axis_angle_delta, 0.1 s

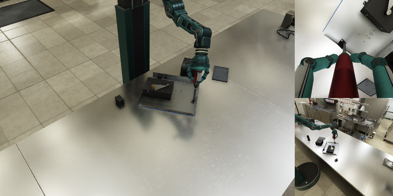R 638 -195 163, 2 0 -100, -66 75 -1, 28, tips 0 -22 152, 21 12 151, -19 11 152. Base. Camera 1154 -1002 932, -54 48 -69, 67 74 0

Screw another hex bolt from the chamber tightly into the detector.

position: 0.0 0.0 0.1; gripper: 1.3; thumb: 0.1 2.7 -1.5; index: -2.5 -2.7 -2.0; middle: 2.4 -2.2 -1.8
base: 0.0 0.0 0.0
